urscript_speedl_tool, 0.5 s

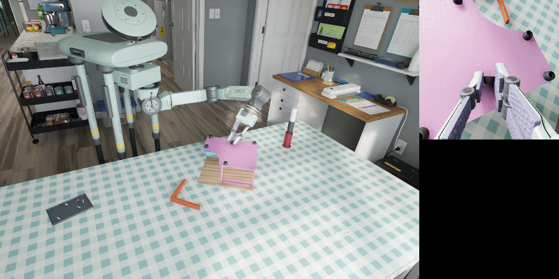R 133 629 1037, -49 77 -40, -80 -21 56, 16. Base. Camera 777, 2 52 85, 100 -3 0

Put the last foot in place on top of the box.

speedl(in_tool([0.015, 0.003, -0.006, 0.08, -0.47, 0.00]), a=5)
rq_move(234)
set_base([0.000, 0.000, 0.000])
